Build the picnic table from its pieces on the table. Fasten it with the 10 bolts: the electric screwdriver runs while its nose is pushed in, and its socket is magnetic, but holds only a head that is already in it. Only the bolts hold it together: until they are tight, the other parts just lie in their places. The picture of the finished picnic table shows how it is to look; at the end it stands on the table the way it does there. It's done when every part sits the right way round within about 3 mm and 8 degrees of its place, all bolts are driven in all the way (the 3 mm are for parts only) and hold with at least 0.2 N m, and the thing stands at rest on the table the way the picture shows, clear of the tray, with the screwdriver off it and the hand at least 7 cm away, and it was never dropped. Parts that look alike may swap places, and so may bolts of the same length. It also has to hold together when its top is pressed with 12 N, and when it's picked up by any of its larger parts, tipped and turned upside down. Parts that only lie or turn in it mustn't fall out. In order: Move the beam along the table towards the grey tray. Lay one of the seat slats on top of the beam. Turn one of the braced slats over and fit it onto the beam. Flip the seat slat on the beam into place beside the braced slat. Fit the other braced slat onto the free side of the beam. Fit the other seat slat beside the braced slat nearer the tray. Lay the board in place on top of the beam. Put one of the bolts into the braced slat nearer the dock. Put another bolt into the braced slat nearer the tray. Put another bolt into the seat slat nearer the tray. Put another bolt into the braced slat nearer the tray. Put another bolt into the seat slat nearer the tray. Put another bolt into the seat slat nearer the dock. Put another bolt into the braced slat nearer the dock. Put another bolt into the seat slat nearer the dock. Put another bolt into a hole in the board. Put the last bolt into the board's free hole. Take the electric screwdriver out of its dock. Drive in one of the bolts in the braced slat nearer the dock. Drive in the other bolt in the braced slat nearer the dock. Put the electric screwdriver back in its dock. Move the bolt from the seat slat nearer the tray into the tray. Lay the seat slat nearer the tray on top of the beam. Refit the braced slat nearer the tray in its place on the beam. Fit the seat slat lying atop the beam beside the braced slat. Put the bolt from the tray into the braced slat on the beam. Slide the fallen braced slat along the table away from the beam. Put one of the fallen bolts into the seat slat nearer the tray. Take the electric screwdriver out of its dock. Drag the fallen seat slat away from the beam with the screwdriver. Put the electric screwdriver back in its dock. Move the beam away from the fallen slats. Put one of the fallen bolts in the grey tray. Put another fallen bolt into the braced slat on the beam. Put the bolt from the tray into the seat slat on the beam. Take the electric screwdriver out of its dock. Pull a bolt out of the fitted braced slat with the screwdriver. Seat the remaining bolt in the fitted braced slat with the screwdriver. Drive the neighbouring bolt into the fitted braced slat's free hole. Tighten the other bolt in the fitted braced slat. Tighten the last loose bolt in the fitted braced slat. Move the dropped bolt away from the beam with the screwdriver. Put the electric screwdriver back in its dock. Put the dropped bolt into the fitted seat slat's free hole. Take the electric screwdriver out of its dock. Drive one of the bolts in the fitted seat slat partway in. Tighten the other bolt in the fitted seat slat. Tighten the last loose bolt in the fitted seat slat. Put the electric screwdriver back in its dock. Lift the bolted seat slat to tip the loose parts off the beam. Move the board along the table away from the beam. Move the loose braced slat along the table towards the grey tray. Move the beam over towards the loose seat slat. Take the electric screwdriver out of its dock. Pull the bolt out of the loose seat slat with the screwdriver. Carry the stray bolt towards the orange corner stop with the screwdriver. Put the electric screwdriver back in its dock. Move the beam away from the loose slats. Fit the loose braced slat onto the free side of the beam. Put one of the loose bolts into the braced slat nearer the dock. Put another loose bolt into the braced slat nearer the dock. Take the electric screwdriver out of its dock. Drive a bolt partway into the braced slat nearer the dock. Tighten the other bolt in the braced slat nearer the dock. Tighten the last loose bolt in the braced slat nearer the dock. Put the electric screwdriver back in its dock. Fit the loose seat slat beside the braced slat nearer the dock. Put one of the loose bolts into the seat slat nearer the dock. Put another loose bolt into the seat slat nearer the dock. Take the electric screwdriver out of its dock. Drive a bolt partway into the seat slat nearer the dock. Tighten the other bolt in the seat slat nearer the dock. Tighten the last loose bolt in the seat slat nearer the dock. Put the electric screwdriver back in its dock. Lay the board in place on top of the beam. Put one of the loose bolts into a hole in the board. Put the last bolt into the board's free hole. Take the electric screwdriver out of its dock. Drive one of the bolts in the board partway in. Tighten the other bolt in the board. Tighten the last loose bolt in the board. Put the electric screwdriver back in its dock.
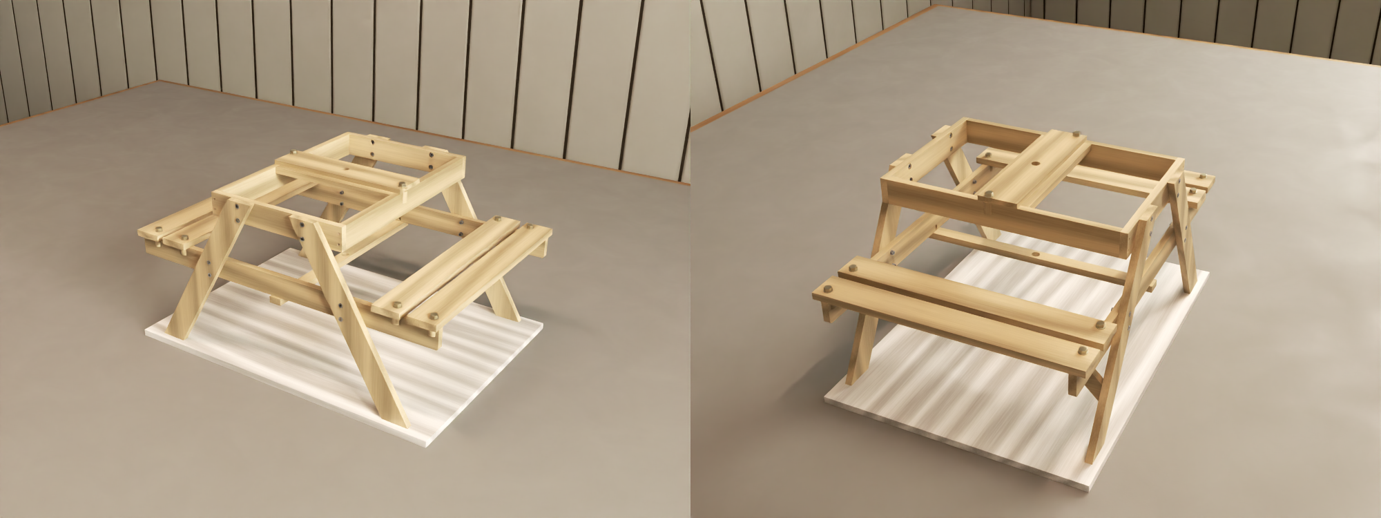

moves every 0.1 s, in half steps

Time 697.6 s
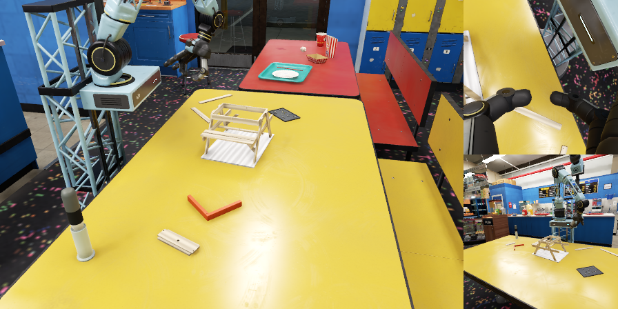C530 R449622650462588472419483556028t500474657i530625657m500525660r470625657e437472607

R510580558527442487500
R512580554527444487500
R515580553528444490500
R516582551527444492500
R517584550525446491500
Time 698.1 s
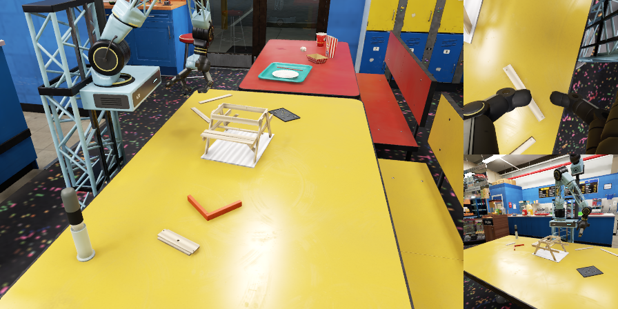C530 R453645666483597480402483501028t500474657i530625657m500525660r470625657e454482615

R514584546525446491500
R511580542525448491500
R511574535520456492500
R510564528517466493500
R509546516512480495500
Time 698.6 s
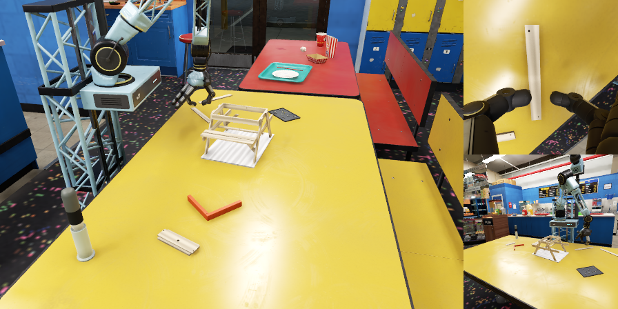C530 R456664677493600493410491458028t500474657i530625657m500525660r470625657e466495627

R507526504506492497500
R504510500
R503504499501500498500
R501500498
hold
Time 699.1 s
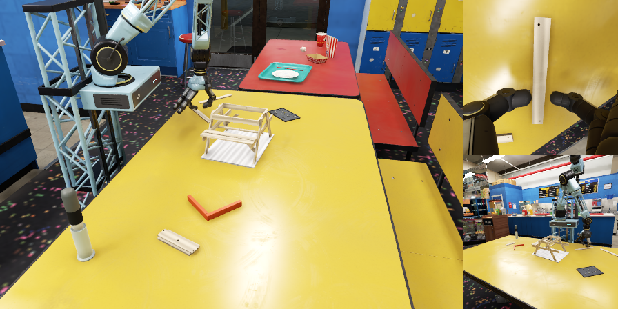C530 R457670679495600497413495452028t500474657i530625657m500525660r470625657e466497630

hold
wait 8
R501502498
R502510496
R504520493
R504530493
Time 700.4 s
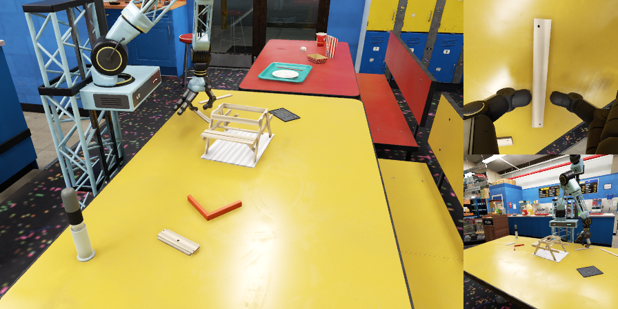C530 R458672678495600497412495452028t500474657i530625657m500525660r470625657e467498631

R503532495
R502524496
R501516498
hold
hold
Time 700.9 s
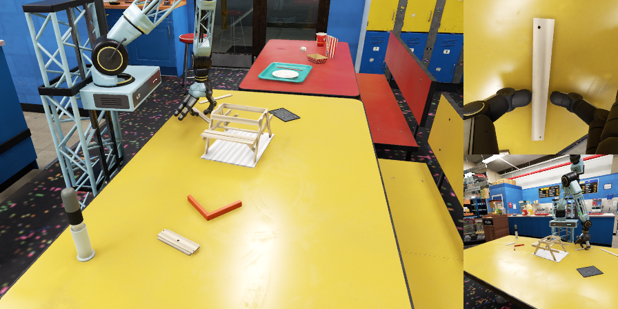C530 R458678677495600497412495452028t500474657i530625657m500525660r470625657e469502636

hold
Rt500501500m500496500
Rt500505500m500495500
R500500500499500502500t500508500m500495500
Rt500504500m500495500
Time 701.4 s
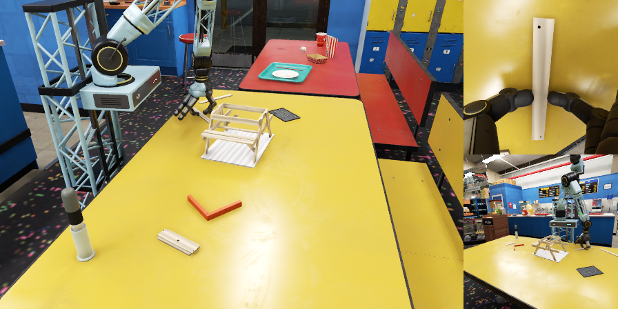C530 R458678677495600497412494452018t500478658i530625657m500520660r470625657e470502635

Rt500499500m500495500
Rt500499499i500499501m500497498r500499501
Rt500501498i500495505m500495497r500495504
Ri500493506m500497498r500492507
Rt500503499i500492507m500496499r500492507
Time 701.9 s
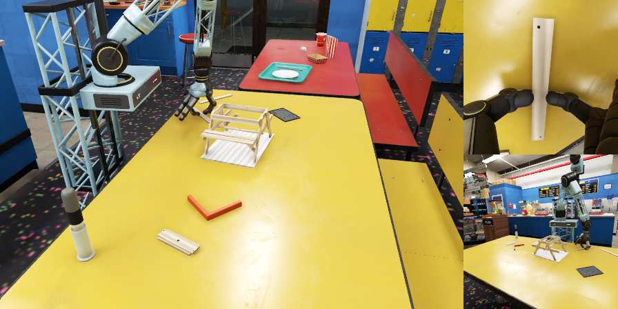C530 R458678677495600497413494452018t500477657i530620661m500518660r470619662e470502635

Ri500492506r500492506
Ri500492506r500494505
Rr500495504
Ri500494504r500495504
Rt500503499r500498502
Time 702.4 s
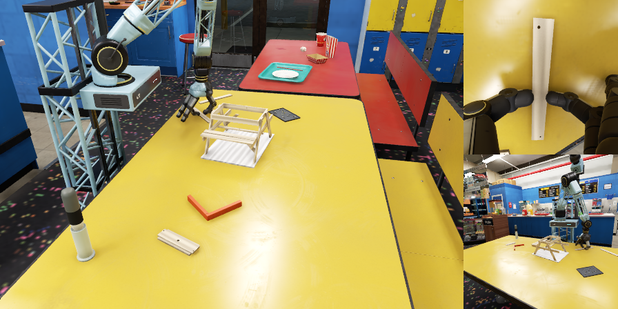C530 R458678677495600497413494452018t500477657i530611668m500518660r470611668e470502635

Ri500496502
Ri500496502
Ri500496502
Rt500504499i500495503m500495498
Ri500494503
hold
Rt500503499
Ri500495503
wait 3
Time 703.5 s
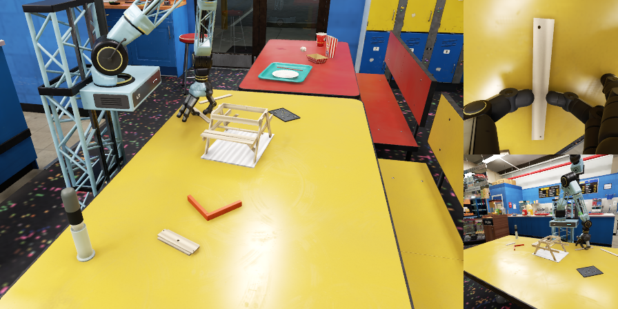C530 R458677677494600496412493452017t500478658i530605671m500518660r470609670e470502634

hold
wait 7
R500500500
R500494500
R501484498501500498500
R504474493499506497500
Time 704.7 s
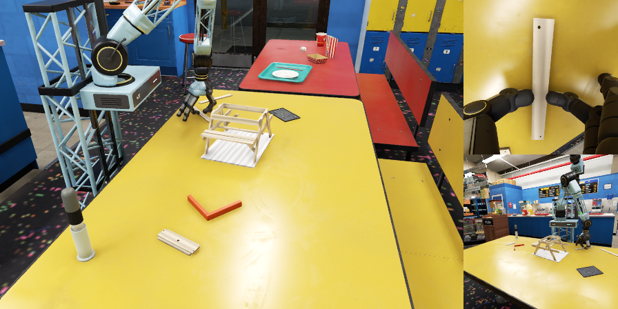C530 R458675677495600496412494453017t500477658i530601674m500518660r470609670e470501633

R508464486499516497500
R514460474495530497500
R523458458492544498500
R527460449490556497500
R531460442488564496500
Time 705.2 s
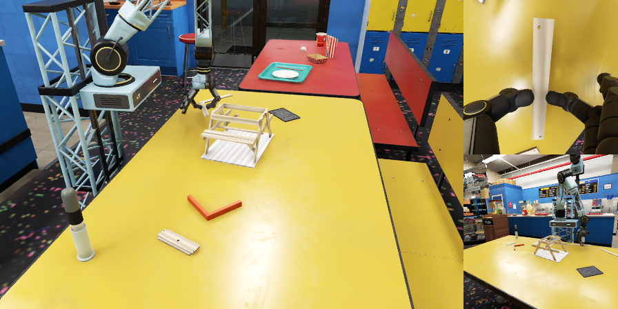C530 R464664666496600492401495490017t500477658i530600674m500518660r470609670e463491625

R532460440488566496500
R532460440490566497500
R529460441493566496500
R528460443494566494500
R531458442496568495500
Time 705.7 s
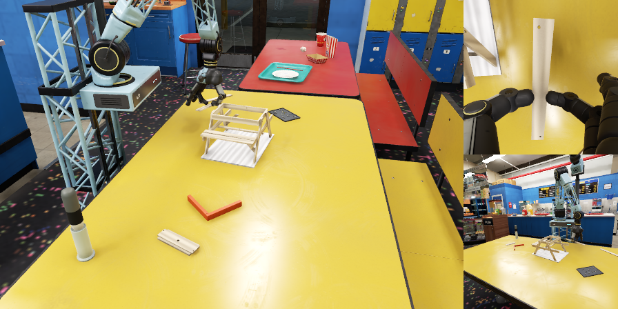C530 R472653650493599489414500551017t500477658i530600674m500518660r470609670e453482615

R532458440497568494500
R532458440498568495500
R531458442500566496500
R534458441501566494500
R532458440504568493500
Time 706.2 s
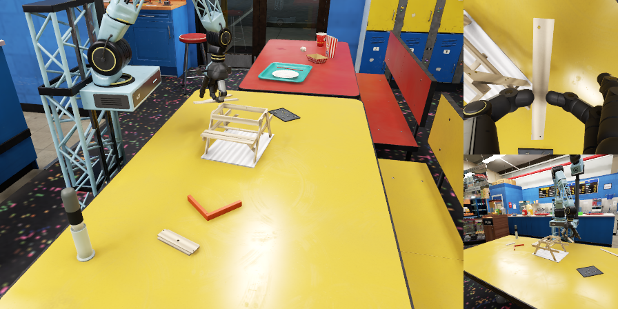C530 R481642635493600494463503593017t500477658i530600674m500518660r470609670e441473605

R532456440506568494500
R530456439506566494500
R529460441508566493500
R525466445508562493500
R519478451508550493500
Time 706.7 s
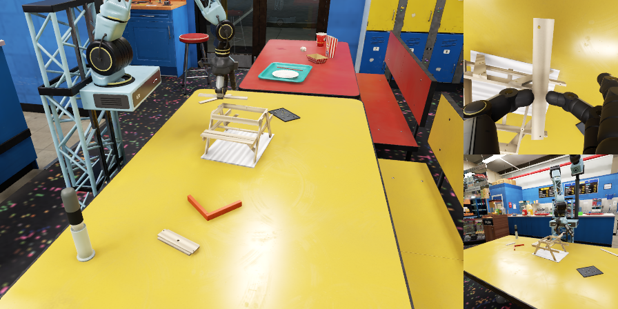C530 R488631619499600504523496597017t500477658i530600674m500518660r470609670e428467597

R514494465506536494500
R507512479504522497500
R503522490
R500520496500502500500
R498512499
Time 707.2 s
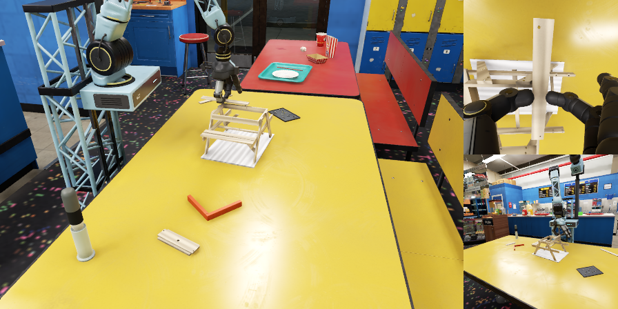C530 R490635615501600507537494593017t500477658i530600674m500518660r470609670e429468594

hold
hold
hold
hold
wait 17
R500504500
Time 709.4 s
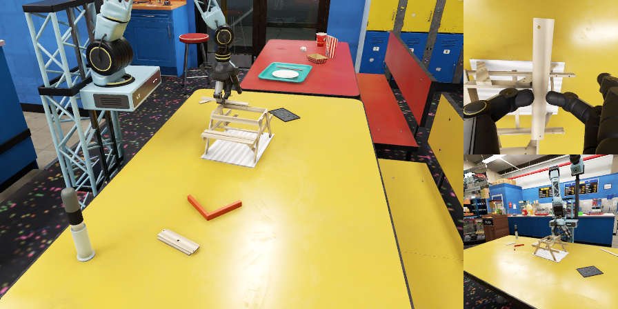C530 R490635615501600506536494593017t500477658i530600674m500518660r470609670e429468594

R499506502
R497508501499500497500
R497508501
R499506502
R500504500
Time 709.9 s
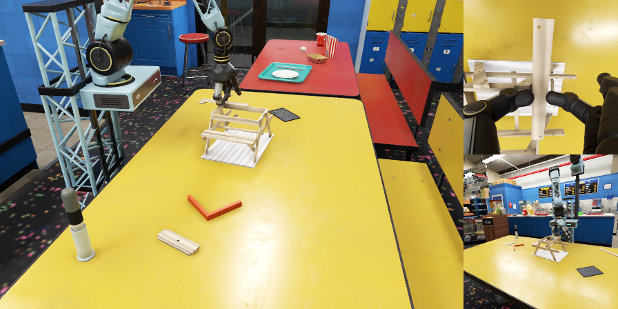C530 R489637616502600506536494593017t500477658i530600674m500518660r470609670e431469595

hold
hold
hold
hold
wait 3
Rt500502499m500497499r500501499
